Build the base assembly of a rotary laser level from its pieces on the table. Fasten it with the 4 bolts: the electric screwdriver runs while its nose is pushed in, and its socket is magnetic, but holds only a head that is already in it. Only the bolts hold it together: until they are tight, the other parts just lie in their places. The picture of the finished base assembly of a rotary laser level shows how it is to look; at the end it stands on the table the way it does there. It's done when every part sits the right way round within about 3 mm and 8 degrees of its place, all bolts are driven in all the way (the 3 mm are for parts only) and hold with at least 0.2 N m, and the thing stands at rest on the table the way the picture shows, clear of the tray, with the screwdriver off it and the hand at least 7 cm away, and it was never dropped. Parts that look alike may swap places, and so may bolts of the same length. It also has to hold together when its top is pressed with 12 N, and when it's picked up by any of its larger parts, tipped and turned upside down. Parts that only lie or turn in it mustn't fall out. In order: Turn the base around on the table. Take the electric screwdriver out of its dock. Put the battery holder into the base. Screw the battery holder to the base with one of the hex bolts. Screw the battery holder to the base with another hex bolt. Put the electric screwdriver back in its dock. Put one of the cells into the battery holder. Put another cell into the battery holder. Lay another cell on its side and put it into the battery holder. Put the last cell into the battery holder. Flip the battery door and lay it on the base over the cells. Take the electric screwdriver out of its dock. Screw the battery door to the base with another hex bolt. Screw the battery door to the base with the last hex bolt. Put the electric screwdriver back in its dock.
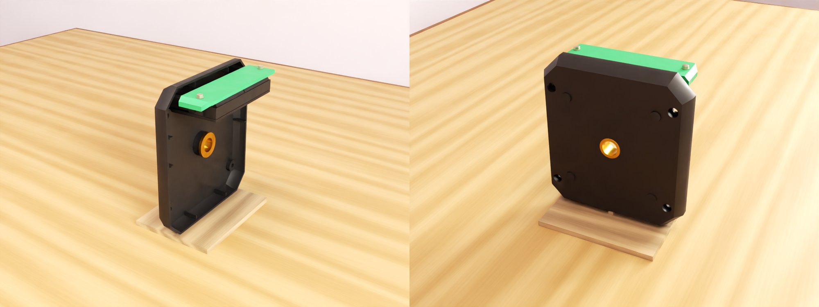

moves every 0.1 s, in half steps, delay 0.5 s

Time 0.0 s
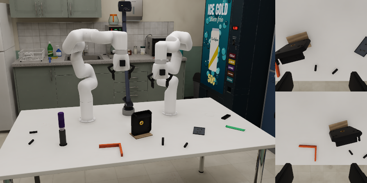C516 R477596662500600500597500523089e394551726 L538613679500600500597500523089e579552778

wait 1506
R500498500500500500471 L500498500500500500460
R496480499500504500500 L496482499500496500460
R491464496500512500500 L492466498500488500460
R474478489500532500500 L481482492500468500460
R457506481500552500500 L471512484500448500460
R444518476500564500500 L463530482500436500500
R439522478500570500500 L461532480500428500500
R441524478500570500500 L459536480500428500500
R441524480500570500500 L459534480500430500500
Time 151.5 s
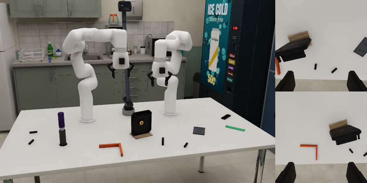C516 R476592662500600500598500519078e394551726 L538609679500600499596500527080e579552778

R441522478500570500500 L461534480500430500500
R442522476500572500500 L459538480500428500500
R442526476500572500500 L459540480498426500500
R444526476500570500500 L461536480498428502500
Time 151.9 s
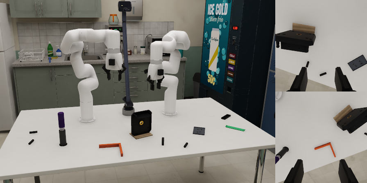C516 R463595657500600500594500467060e389552731 L529615675500600500568500573039e572551771

R444526476500570500500 L459532480498432502500
R443524478500570500500 L461532480500434500500
R443524478500570500500 L465534483500442500500
R442524476500572502500 L473536484500450500500
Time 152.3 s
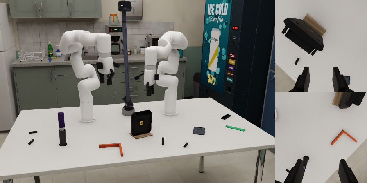C516 R452600652500600500568500427060e387553735 L521622671501600501528499596040e568550766

R442524476500570502500 L482540490498470502500
R442524476500570500500 L493540494498488502500
R440524476500572500500 L500530500
R440524476500570500500
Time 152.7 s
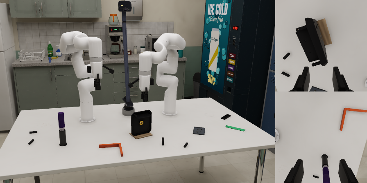C516 R439605647500600500521500402060e387554739 L512630666501600500475500597040e563550759

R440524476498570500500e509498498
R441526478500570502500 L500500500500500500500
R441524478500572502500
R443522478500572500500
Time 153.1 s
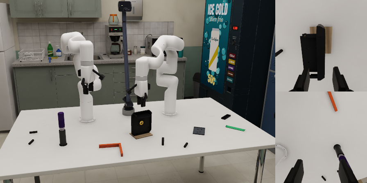C516 R426611642500600500466500406060e390554742 L508638664500600500452500587040e560551754

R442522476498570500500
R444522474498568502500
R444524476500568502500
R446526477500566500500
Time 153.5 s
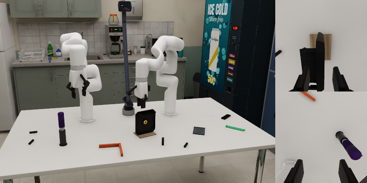C516 R411617636500600501418500443060e394553741 L508640664500600500451500587040e560551754

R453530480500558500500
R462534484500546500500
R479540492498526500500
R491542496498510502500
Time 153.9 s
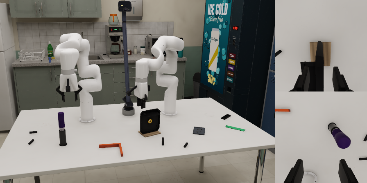C516 R400621631500600500401500486060e397552738 L508640664500600500451500587040e560551754

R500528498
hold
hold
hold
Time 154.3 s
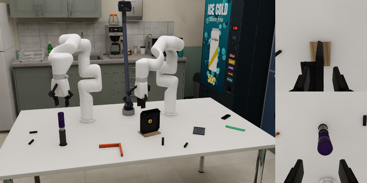C516 R389629627500600501405500532060e399551731 L508640664500600500452500587040e560551754

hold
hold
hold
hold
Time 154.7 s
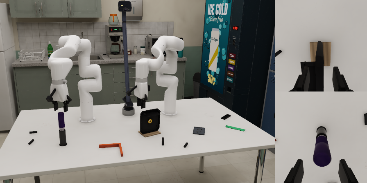C516 R389634627500600500406499534060e400551731 L508640664500600500452500587040e560551754

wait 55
L500494500
L502480500
L507466504
L528472512
L545488521
L547506522
L533518519
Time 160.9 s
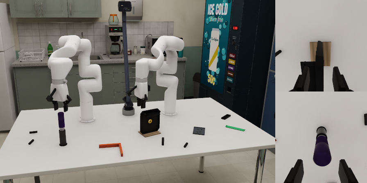C516 R389634627499600500406499534060e400551731 L508639664500600500452500587040e560551754

L519528508
L506526501
L502516500
hold
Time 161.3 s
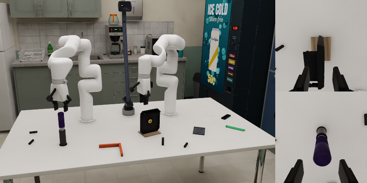C516 R389634627499600500406499534060e400551731 L514634666500600500451500587040e563550759

hold
hold
hold
hold
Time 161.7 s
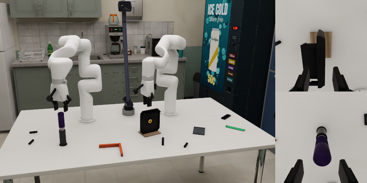C516 R389634627499600500406499534060e400551731 L519639669500600500452500587040e564550761

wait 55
L502500502
L511500506
L516500511
L520500512500498500500
L514500509
L509500504500498500500
hold
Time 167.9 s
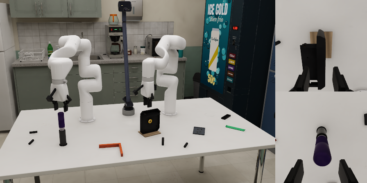C516 R389634627499600500406499534060e400551731 L519639669500600500452500587040e565550762

hold
hold
hold
hold
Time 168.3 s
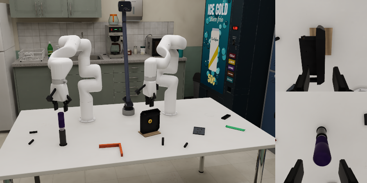C516 R389634627499600500406499534060e400551731 L523639671500600500451500587040e566550765

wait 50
L500502500
L500514500
L500530500
L500536500
L500534500
L500528498
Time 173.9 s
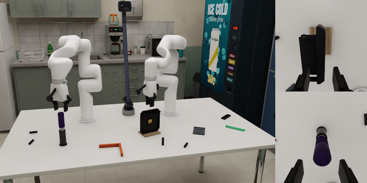C516 R389634627499600500406499534060e400551731 L523639671500600500450500587040e566550765

L502522500
L502512500
hold
hold
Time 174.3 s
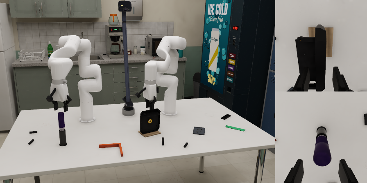C516 R389634627499600500406499534060e400551731 L523646671500600500450500587040e565550763

L500500500500500500469
hold
hold
hold
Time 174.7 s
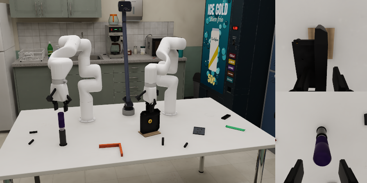C516 R389634627499600500406499534060e400551731 L523649671500600500450500587040e565550762

hold
hold
hold
hold
hold
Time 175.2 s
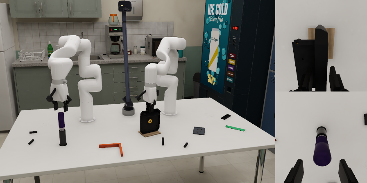C516 R389634627499600500406499534060e400551731 L523649671500600500450500587024e565550762

hold
L500500500
hold
hold
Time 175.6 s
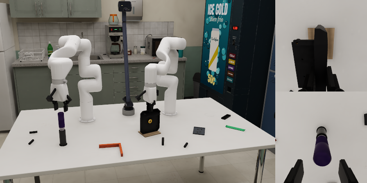C516 R389634627499600500406499534060e400551731 L523649671500600500451500587018e565550762

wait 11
L500498500
L500486500500502500500
L498476500500508500500
L491478496498524500500
L488492500500540500500
L486498499500550500500
L486496497500554500500
L486498499500554500500
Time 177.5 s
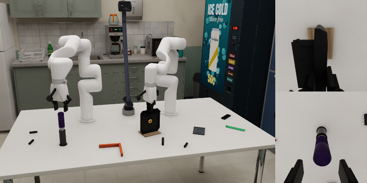C516 R389634627499600500406499534060e400551731 L523648671500600500452500588017e565550763

L484498499500554500500
L484500499500554500500
L484500499500554500500
L486500497500552500500
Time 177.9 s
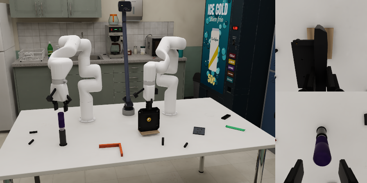C516 R389634627499600500406499534060e400551731 L521646671500600500476500597017e565550762

L484498497500554500500
L486498499500552500500
L486498499500554500500
L486498499500554500500
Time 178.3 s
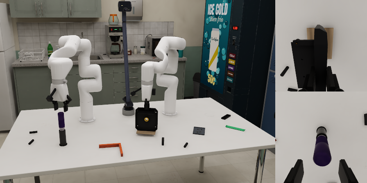C516 R389634627499600500406499534060e400551731 L517646671500600500518500598017e564550760

L486498499500554500500
L484498499500554500500
L484500499500554500500
L486500499500550500500
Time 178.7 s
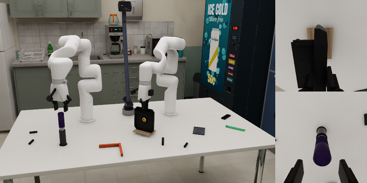C516 R389634627499600500406499534060e400551731 L514646670500600500556500583017e563550759

L486500499500548500500
L488498500500542500500
L492502500500532500500
L496510499500518502500
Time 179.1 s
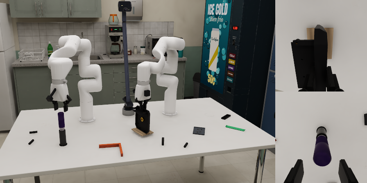C516 R389634627499600500406499534060e400551731 L511646670500600500585500552017e562551757

L498516500500506500500
L500512500500502500500
L500504500
L500502500
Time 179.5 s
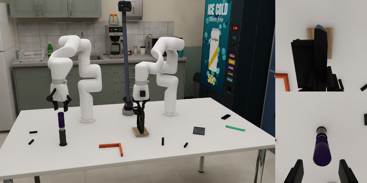C516 R389634627499600500406499534060e400551731 L507646670500600500598500519017e561551756

hold
L500502500
L500504500500500500522
hold
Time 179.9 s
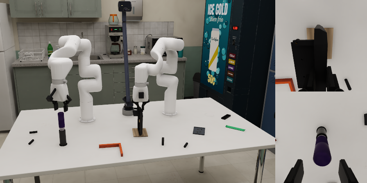C516 R389634627499600500406499534060e400551731 L507649670500600500600500510017e560551755

hold
hold
hold
hold
hold
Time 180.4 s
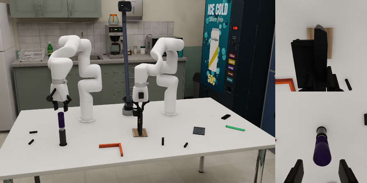C516 R389634627499600500406499534060e400551731 L507649670500600500599500510017e560551755

hold
hold
hold
hold
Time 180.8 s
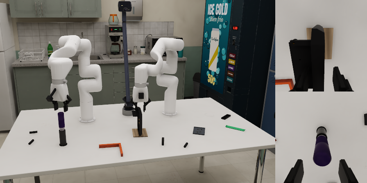C516 R389634627499600500406499534060e400551731 L507650670500600500599500510040e560551755

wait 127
L500494500
L502474500500498500500
L508456502500492500468
L531458508500472500500
L556472515502450500500
L574488517500438500500
L578500520500432500500e534500542
L582510519502432500500
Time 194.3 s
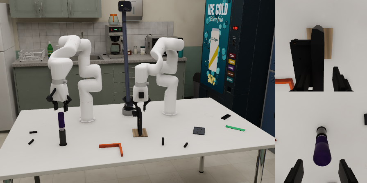C516 R389634627499600500406499534060e400551731 L507646670500600499599500511039e562551757

L584512517500432500500
L582516519500432498500
L582516519500430500500
L579516514500430500500
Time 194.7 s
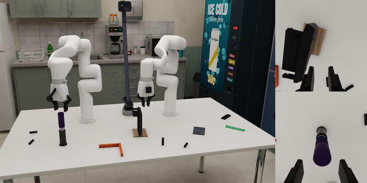C516 R389634627499600500406499534060e400551731 L518641673500600499591501542019e566550764

L579514512500430500500
L579514514502432498500
L583514513500430498500
L585514515500430500500
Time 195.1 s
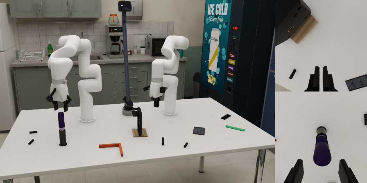C516 R389634627499600500406499534060e400551731 L536643677500600499557501582005e572551773

L584512517500430500500
L584514517500428500500
L582516517500430498500
L580514516500432498500
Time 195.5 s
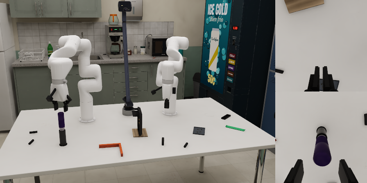C516 R389634627499600500406499534060e400551731 L553646680500600500507500600005e572552780

L580514518500432500500
L578514518500430500500
L580512520500430498500
L578514526500432498500
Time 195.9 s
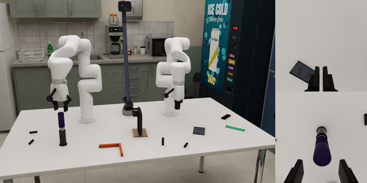C516 R389634627499600500406499534060e400551731 L572650684500600500454500589005e570553784

L575514532500432498500
L571516543500430500500
L566514548500432500500
L565514550500432498500
